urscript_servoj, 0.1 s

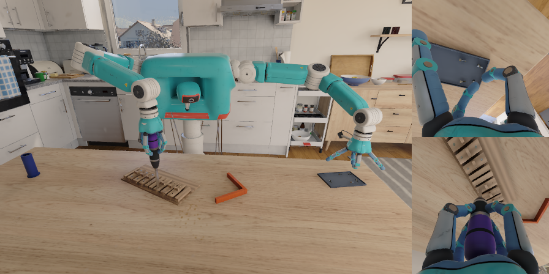R joints 102 31 -96 87 106 -71 -9, 466 -46 182, 0 0 -100, 17 99 0, 29, tips 0 -21 123, 20 0 122, 0 21 122, -21 0 122. L joints -3 89 -22 69 -81 65 140, 276 728 47, 0 0 -100, -96 28 0, 11, tips 0 12 111, 96 0 109, 0 -12 111, -97 0 108. Torso joints 437. Base. Camera 1140 234 535, -91 -12 -40, -13 99 -2
servoj([1.7863, 0.5338, -1.6760, 1.5098, 1.8501, -1.2323, -0.1486]) # right
rq_move(197) # right
set_thumb([0.000, -0.021, 0.123]) # right
set_index([0.020, 0.000, 0.122]) # right
set_middle([0.000, 0.021, 0.122]) # right
set_ring([-0.021, 0.000, 0.122]) # right
servoj([-0.0557, 1.5574, -0.3794, 1.2074, -1.4073, 1.1386, 2.4442]) # left
rq_move(232) # left
set_thumb([0.000, 0.012, 0.111]) # left
set_index([0.096, 0.000, 0.109]) # left
set_middle([0.000, -0.012, 0.111]) # left
set_ring([-0.097, 0.000, 0.108]) # left
set_torso([0.437])
set_base([0.000, 0.000, 0.0000])

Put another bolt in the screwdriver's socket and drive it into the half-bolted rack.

servoj([1.7866, 0.5327, -1.6756, 1.5101, 1.8499, -1.2326, -0.1470]) # right
rq_move(227) # right
set_thumb([0.001, 0.002, 0.110]) # right
set_index([-0.008, -0.003, 0.105]) # right
set_middle([-0.003, -0.009, 0.103]) # right
set_ring([0.010, -0.003, 0.102]) # right
servoj([-0.0393, 1.5369, -0.3934, 1.1933, -1.4230, 1.1351, 2.4593]) # left
rq_move(249) # left
set_thumb([0.000, 0.010, 0.109]) # left
set_index([0.094, 0.000, 0.111]) # left
set_middle([0.000, -0.008, 0.109]) # left
set_ring([-0.094, 0.000, 0.111]) # left
set_base([0.000, 0.000, -0.0005])
